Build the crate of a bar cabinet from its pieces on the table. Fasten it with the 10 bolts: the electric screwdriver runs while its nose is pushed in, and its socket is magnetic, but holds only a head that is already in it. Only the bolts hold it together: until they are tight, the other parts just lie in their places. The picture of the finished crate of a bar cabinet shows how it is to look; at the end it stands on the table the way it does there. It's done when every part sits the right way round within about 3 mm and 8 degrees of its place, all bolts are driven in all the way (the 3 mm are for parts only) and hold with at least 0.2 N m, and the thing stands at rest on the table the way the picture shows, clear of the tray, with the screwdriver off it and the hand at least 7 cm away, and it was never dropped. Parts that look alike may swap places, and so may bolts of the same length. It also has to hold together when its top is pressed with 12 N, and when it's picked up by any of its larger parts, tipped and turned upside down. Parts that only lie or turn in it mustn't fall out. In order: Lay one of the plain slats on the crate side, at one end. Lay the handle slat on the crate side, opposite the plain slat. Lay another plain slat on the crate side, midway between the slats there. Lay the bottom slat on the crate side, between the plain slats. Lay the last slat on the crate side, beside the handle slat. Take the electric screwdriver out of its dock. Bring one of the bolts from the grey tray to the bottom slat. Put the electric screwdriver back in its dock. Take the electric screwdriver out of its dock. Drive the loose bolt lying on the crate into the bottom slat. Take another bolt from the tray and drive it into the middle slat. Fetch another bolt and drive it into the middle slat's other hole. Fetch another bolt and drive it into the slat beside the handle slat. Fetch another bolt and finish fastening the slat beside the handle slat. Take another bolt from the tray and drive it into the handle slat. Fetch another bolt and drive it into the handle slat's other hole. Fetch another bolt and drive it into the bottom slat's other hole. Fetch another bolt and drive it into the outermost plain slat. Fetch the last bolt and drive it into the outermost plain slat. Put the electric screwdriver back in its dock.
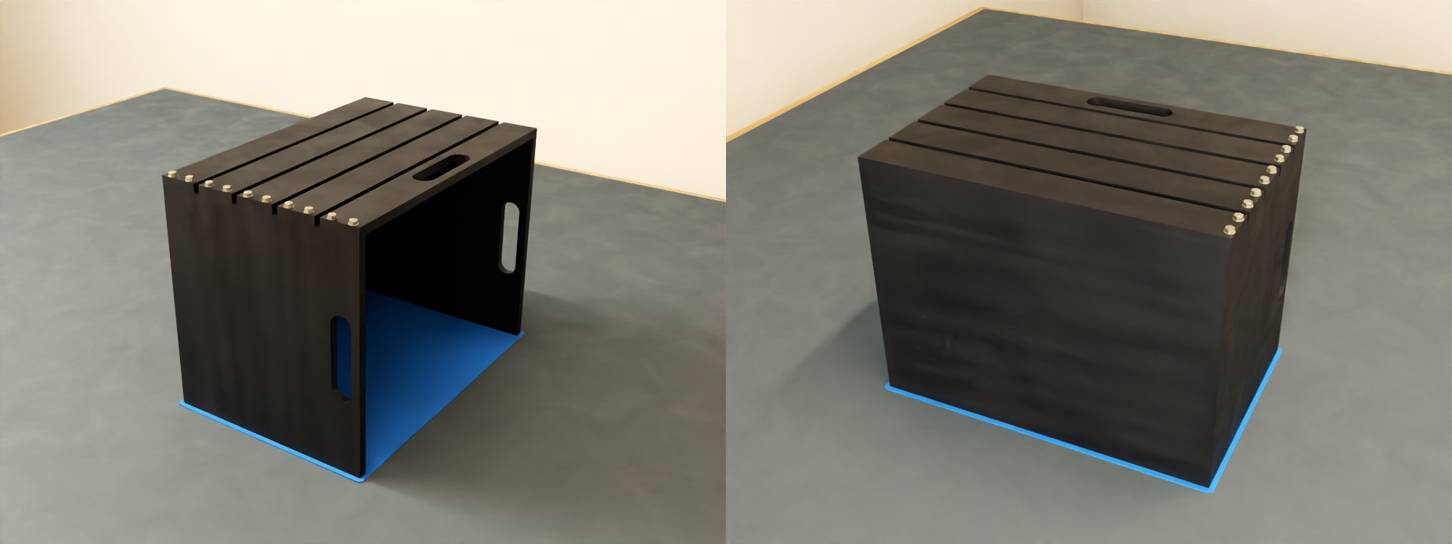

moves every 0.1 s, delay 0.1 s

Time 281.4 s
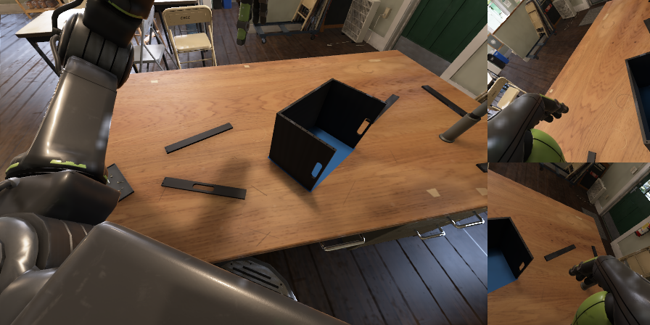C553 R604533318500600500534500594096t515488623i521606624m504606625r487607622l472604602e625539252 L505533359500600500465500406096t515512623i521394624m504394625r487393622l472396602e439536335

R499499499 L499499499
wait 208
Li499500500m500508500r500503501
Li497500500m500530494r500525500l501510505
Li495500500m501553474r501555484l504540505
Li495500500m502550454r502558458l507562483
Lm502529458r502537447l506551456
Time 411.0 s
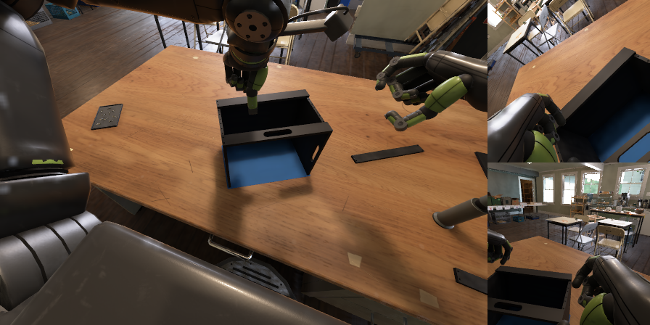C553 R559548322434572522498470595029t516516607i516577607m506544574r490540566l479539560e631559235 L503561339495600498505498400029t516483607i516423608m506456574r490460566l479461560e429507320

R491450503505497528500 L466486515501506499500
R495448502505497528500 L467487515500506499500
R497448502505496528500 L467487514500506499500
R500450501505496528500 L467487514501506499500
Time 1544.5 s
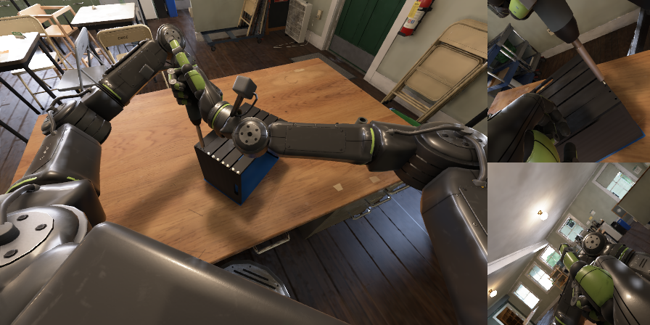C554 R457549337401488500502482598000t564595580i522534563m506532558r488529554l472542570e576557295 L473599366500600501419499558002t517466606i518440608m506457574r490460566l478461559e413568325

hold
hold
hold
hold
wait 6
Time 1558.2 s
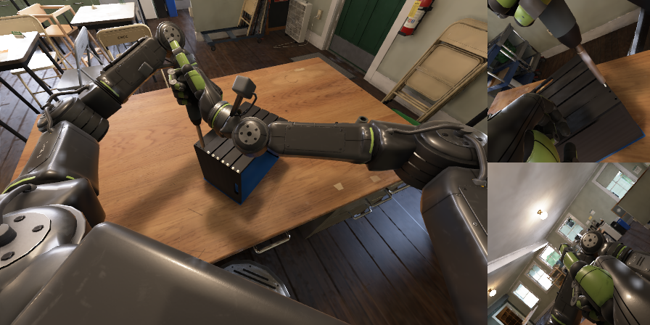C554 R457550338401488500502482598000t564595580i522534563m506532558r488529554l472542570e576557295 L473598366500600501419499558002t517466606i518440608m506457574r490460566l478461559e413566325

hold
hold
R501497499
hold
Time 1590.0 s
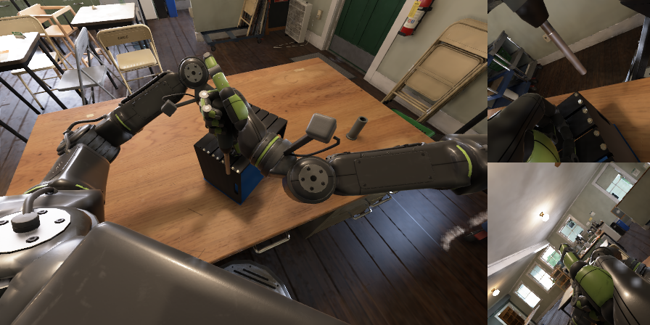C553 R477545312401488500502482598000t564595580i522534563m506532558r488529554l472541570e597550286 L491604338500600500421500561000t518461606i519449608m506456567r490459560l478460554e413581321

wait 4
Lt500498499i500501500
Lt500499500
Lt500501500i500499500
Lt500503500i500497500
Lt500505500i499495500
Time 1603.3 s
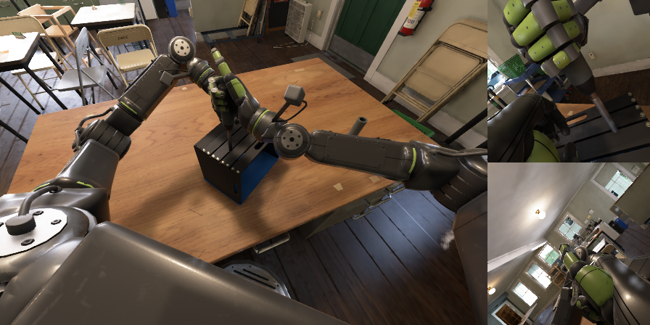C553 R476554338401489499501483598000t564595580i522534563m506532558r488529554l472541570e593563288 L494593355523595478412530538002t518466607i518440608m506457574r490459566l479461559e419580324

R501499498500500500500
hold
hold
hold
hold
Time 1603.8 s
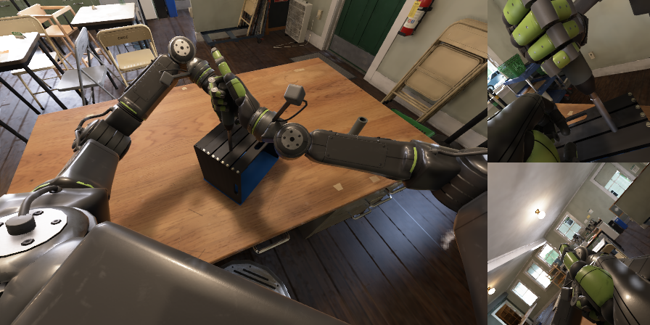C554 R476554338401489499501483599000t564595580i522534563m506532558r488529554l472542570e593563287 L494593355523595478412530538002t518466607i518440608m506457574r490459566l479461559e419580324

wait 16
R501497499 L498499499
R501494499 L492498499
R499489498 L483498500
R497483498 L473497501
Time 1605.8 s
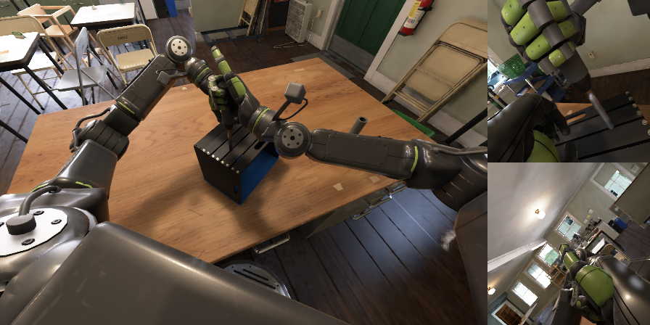C554 R476554338401489499501483599000t564595580i522534563m506532558r488529554l472541570e593563287 L492593355523595478412530538002t518466607i518440608m506457574r490459566l479461559e418580324

R490482499 L465497502
R480484500 L463498502501500500500
R471490501500499499500 L467499502
R465494503 L476499501
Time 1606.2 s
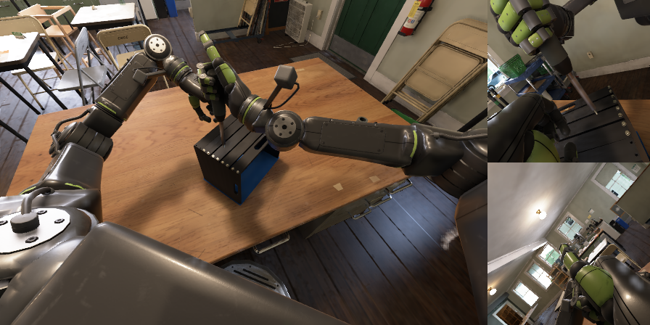C554 R471547338401489499501483599000t564595580i522534563m506532558r488529554l472541570e589556290 L479592357523595478412530538002t518466607i518440608m506457574r490459566l479461559e410578320

R466497503 L487499500
R472502501 L496498499
R481505500
R488505500e486500504
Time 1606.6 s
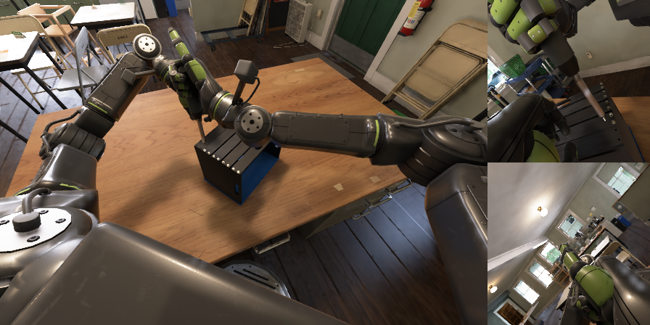C554 R456547340401490498500483599000t564595580i522534563m506532558r488529554l472542570e577554295 L472593357523595479412530538002t518466607i518440608m506457574r490459566l479461559e408577318

R494502499 Le498498500
R498500499499500499500
hold
hold
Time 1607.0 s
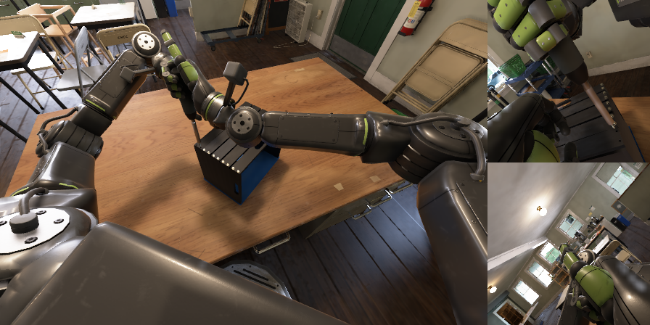C554 R454548340401490498500484599000t564595580i522534563m506532558r488529554l472541570e573554296 L472592357523595479412530538002t518466607i518440608m506457574r490459566l479461559e407576318

hold
hold
hold
hold
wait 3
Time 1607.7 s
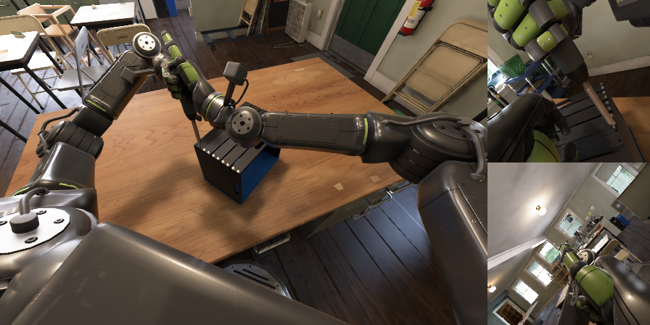C554 R454548340401490498500484599000t564595580i522534563m506532558r488529554l472542570e573554296 L472592357523595479412530538002t518466607i518440608m506457574r490459566l479461559e407576318

hold
hold
hold
hold
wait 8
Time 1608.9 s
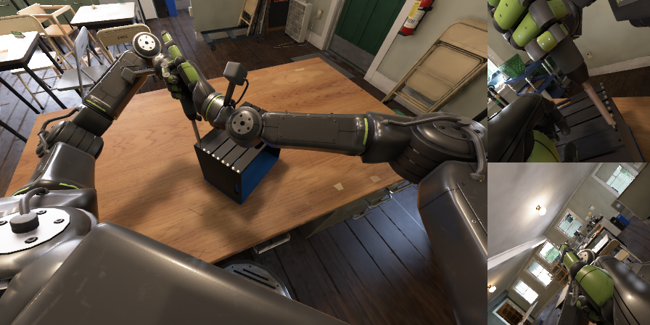C554 R454548340401490498500484599000t564595580i522534563m506532558r488529554l472542570e573554296 L472592357523595479412530538002t518466607i518440608m506457574r490459566l479461559e407576318

hold
hold
hold
hold
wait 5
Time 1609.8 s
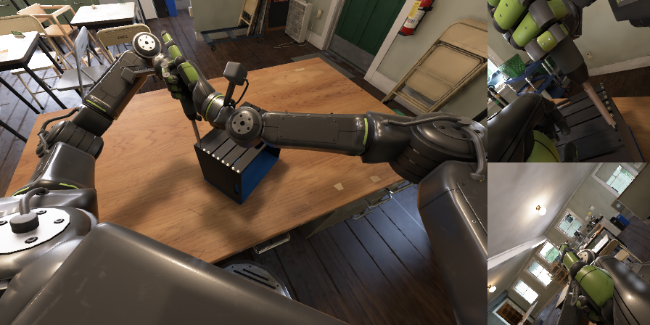C554 R454548340401490498500484599000t564595580i522534563m506532558r488529554l472541570e573554296 L472592357523595479412530538002t518466607i518440608m506457574r490459566l479461559e407576318

hold
hold
hold
hold
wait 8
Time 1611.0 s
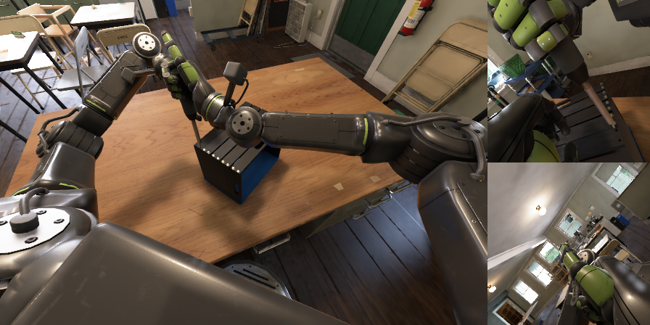C554 R454548340401490498500484599000t564595580i522534563m506532558r488529554l472542570e573554296 L472592357523595479412530538002t518466607i518440608m506457574r490459566l479461559e407576318

hold
hold
hold
hold
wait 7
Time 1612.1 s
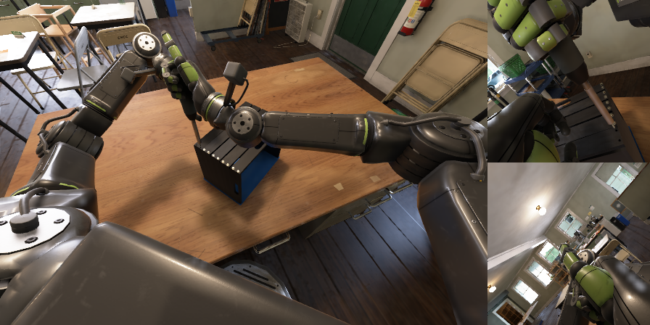C554 R454548340401490498500484599000t564595580i522534563m506532558r488529554l472542570e573554296 L472592357523595479412530538002t518466607i518440608m506457574r490459566l479461559e407576318

hold
hold
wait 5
R500500498
R500501498
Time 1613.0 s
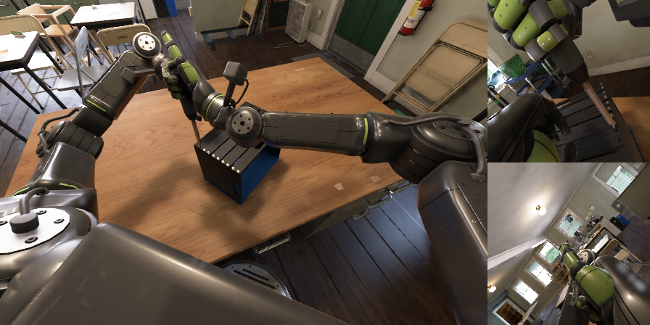C554 R454548340401490498500484599000t564595580i522534563m506532558r488529554l472541570e573554296 L472592357523595479412530538002t518466607i518440608m506457574r490459566l479461559e407576318

R500502498
R500503499
R500503499
R500501498
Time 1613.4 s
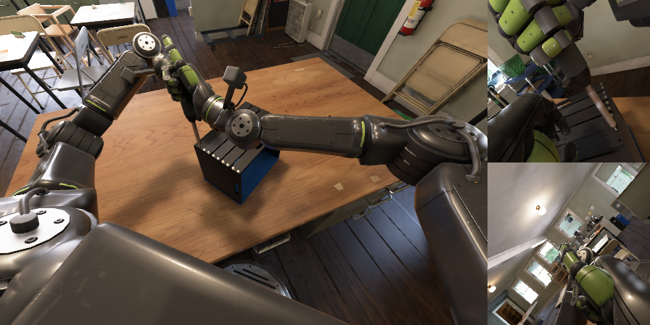C554 R453550341401490498500484599000t564595580i522534563m506532558r488529554l472542570e572555296 L472592357523595479412530538002t518466607i518440608m506457574r490459566l479461559e407576318

R500500498
R500501498
hold
R501499498
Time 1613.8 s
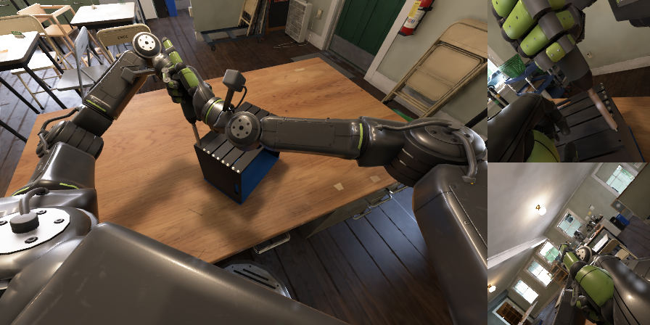C554 R453551340401490498500484599000t564595580i522534563m506532558r488529554l472542570e572556296 L472592357523595479412530538002t518466607i518440608m506457574r490459566l479461559e407576318

hold
hold
hold
hold
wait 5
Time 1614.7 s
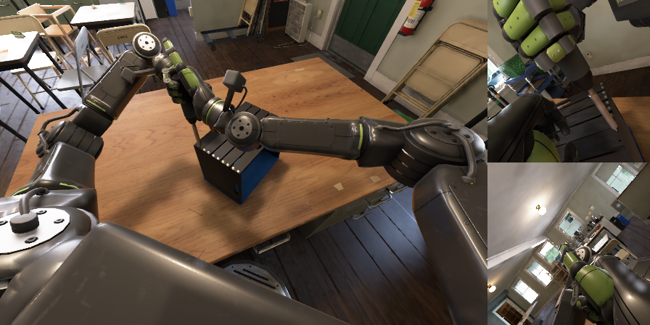C554 R453551340401490498500484599000t564595580i522534563m506532558r488529554l472542570e572556296 L472592357523595479412530538002t518466607i518440608m506457574r490459566l479461559e407576318

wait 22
R501499499
R500500499
R499499499
R499499499
R499499500
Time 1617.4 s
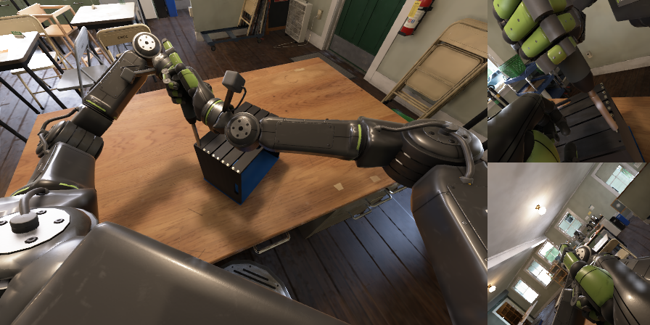C554 R453551341401490498500484599000t564595580i522534563m506532558r488529554l472542570e572557296 L472592357523595479412530538002t518466607i518440608m506457574r490459566l479461559e407576318

R499500500
R499500499
R500500498
hold
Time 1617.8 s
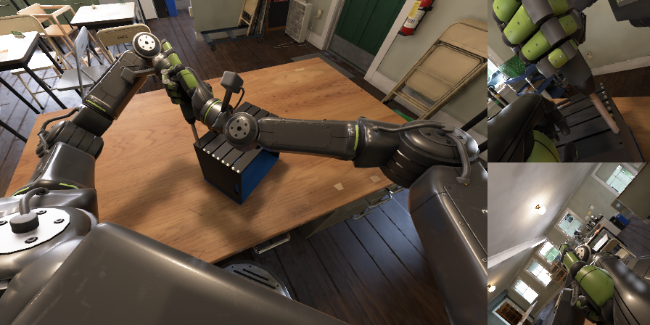C554 R452552341401490498500484599000t564595580i522534563m506532558r488529554l472542570e571557296 L472592357523595479412530538002t518466607i518440608m506457574r490459566l479461559e407576318

hold
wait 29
R501500499
R501502499500500501500
R502503498
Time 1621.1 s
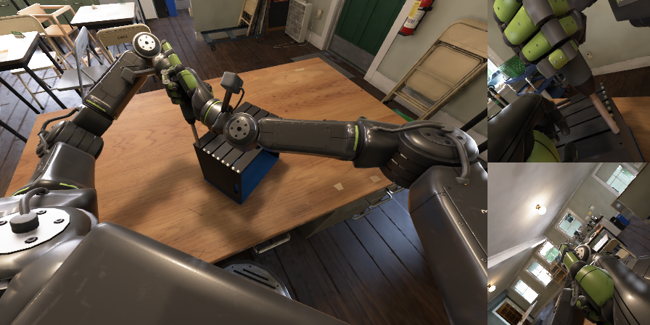C554 R452552341401490498500484599000t564595580i522534563m506532558r488529554l472541570e571557297 L472592357523595479412530538002t518466607i518440608m506457574r490459566l479461559e407576318

R501505498500500502500
hold
hold
R501503498
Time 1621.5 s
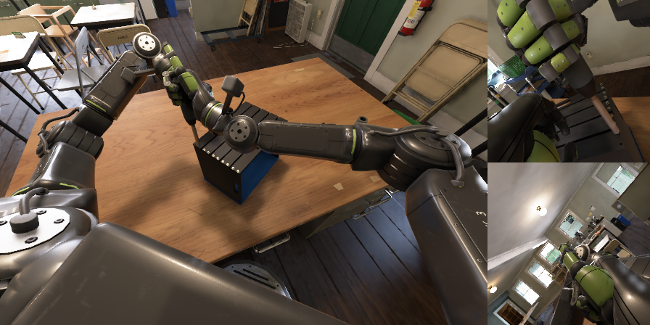C553 R452553341401489498500483599000t564595580i522534563m506532559r489529554l472541570e571560297 L472592357523595479412530538002t518466607i518440608m506457574r490459566l479461559e407576319

hold
hold
hold
hold
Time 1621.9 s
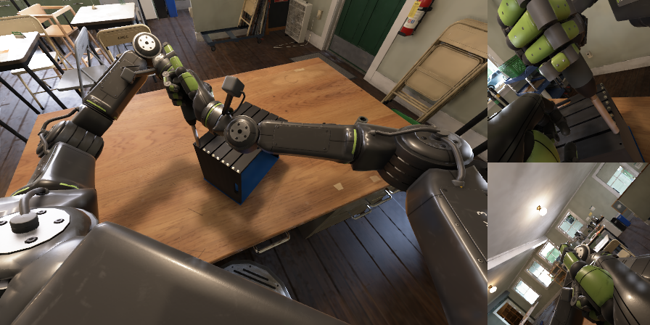C553 R452553341401489498500483599000t564595580i522534563m506532558r489529554l472542570e571559297 L472592357523595479412530538002t518466607i518440608m506457574r490459566l479461559e407576319

hold
hold
R500502499
R500500499499500501500
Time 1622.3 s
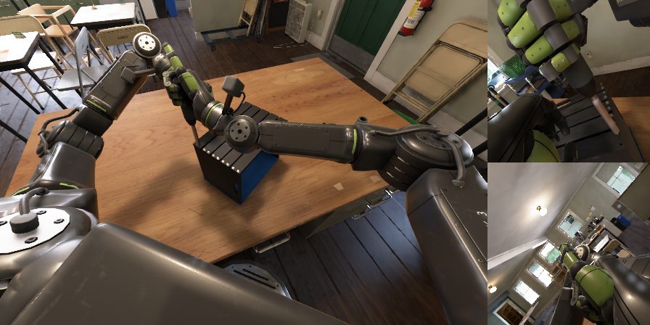C553 R452553341401489498500483599000t564595580i522534563m506532558r489529554l472542570e571559297 L472592357523595479412530538002t518466607i518440608m506457574r490459566l479461559e407576319

R500499499499500500500
R501499499
R501500498
hold
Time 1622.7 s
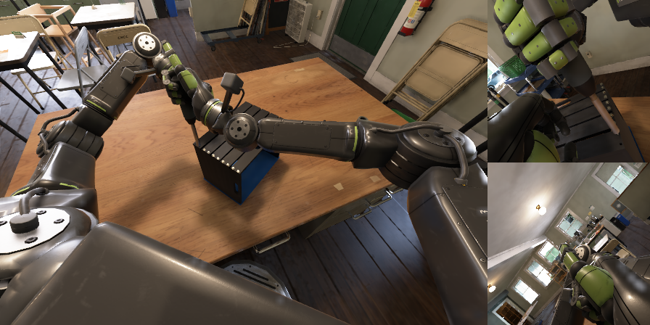C554 R452552341401490498500484599000t564595580i522534563m506532558r489529554l472542570e571558297 L472592357523595479412530538002t518466607i518440608m506457574r490459566l479461559e407576319

hold
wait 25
R501499499
R501498499500500500500
R500498499
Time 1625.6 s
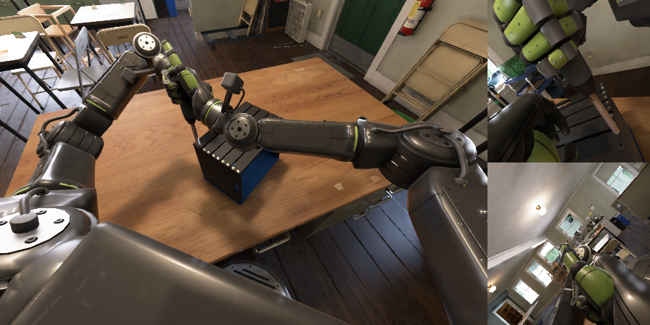C554 R452552341401490498500484599000t564595580i522534563m506532558r489529554l472542570e571558297 L472592357523595479412530538002t518466607i518440608m506457574r490459566l479461559e407576319

R501497499
hold
R501497498
hold
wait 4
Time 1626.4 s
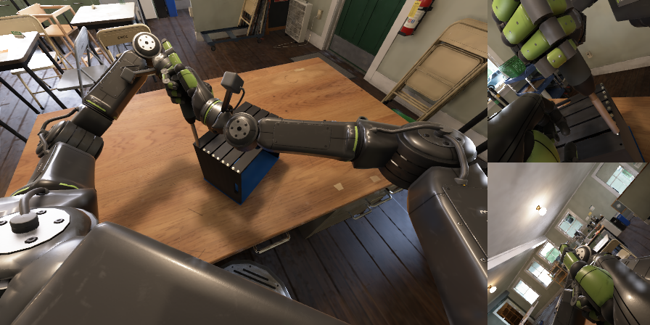C554 R452552341401489498500484599000t564595580i522534563m506532558r488529554l472542570e571558296 L472592357523595479412530538002t518466607i518440608m506457574r490459566l479461559e407576318

hold
R501498498500500499500
hold
hold
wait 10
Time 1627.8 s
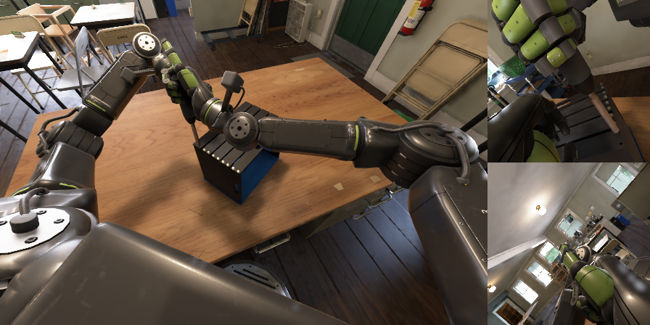C554 R452551341401490498500484599000t564595580i522534563m506532558r488529554l472542570e571557296 L472592357523595479412530538002t518466607i518440608m506457574r490459566l479461559e407576318

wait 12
R501497498
R501498498
R501499498
R501500498
R501500498
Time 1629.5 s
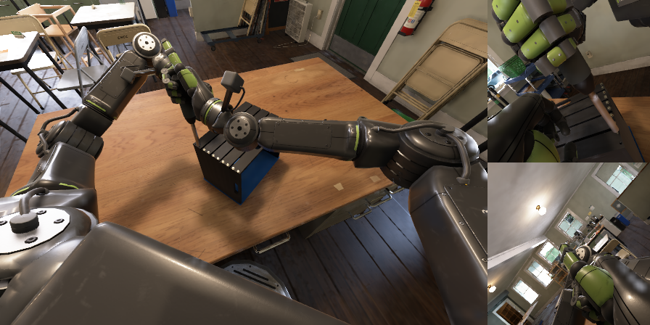C554 R452551341401490498500484599000t564595580i522534563m506532558r488529554l472542570e571557296 L472592357523595479412530538002t518466607i518440608m506457574r490459566l479461559e407576318

hold
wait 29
R501499498
R501501498500500500500
R501503498500500501500
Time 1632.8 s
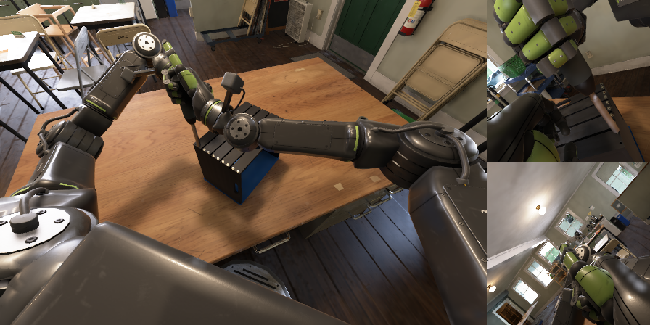C554 R452552341401490498500484599000t564595580i522534563m506532558r488529554l472542570e571558296 L472592357523595479412530538002t518466607i518440608m506457574r490459566l479461559e407576318

R501504498
R501505498
R501504498499500501500
R501503499
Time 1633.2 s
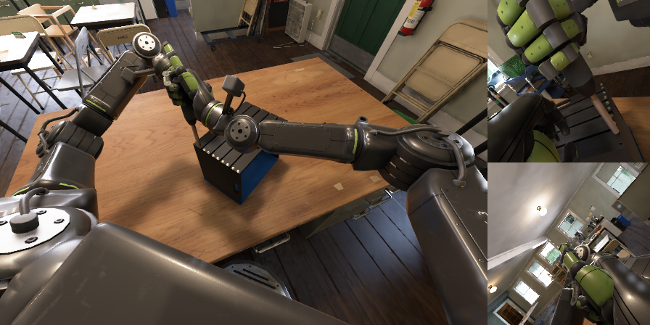C553 R453553341401489498500483599000t564595580i522534563m506532558r489529554l472542570e571559297 L472592357523595479412530538002t518466607i518440608m506457574r490459566l479461559e407576319

hold
hold
hold
hold
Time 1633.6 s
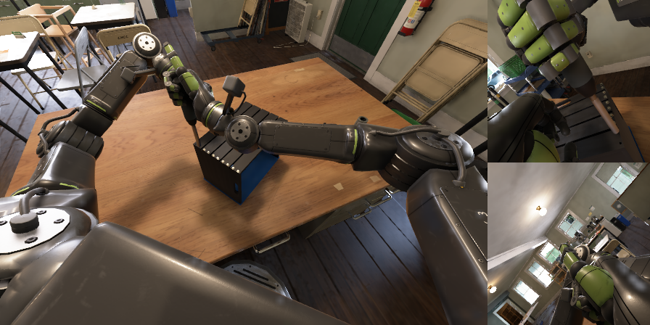C553 R453553341401489498500484599000t564595580i522534563m506532558r489529554l472542570e571559296 L472592357523595479412530538002t518466607i518440608m506457574r490459566l479461559e407576319

hold
hold
R500502498
R500500498
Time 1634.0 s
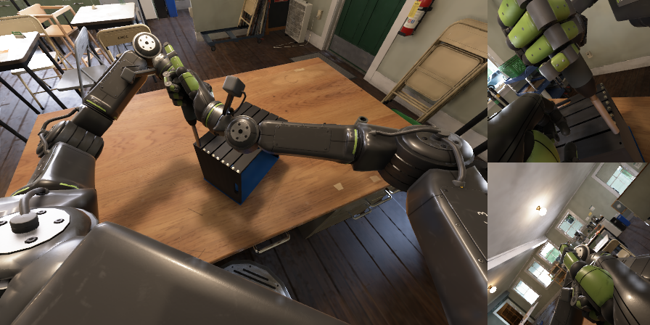C553 R453553341401489498500484599000t564595580i522534563m506532558r489529554l472542570e571559296 L472592357523595479412530538002t518466607i518440608m506457574r490459566l479461559e407576319

R500498498500500500500
R500498497
hold
hold
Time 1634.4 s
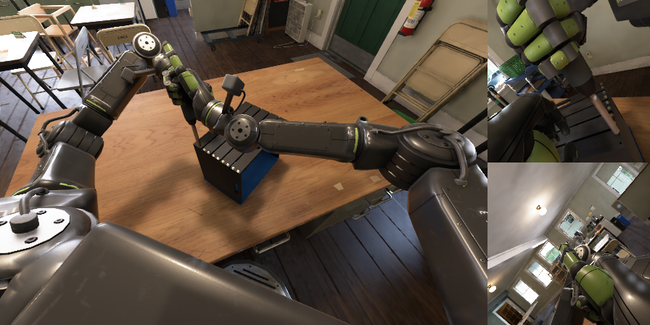C554 R453552341401490498500483599000t564595580i522534563m506532558r488529554l472542570e571559296 L472592357523595479412530538002t518466607i518440608m506457574r490459566l479461559e407576318

hold
hold
hold
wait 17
L500499499500498499500
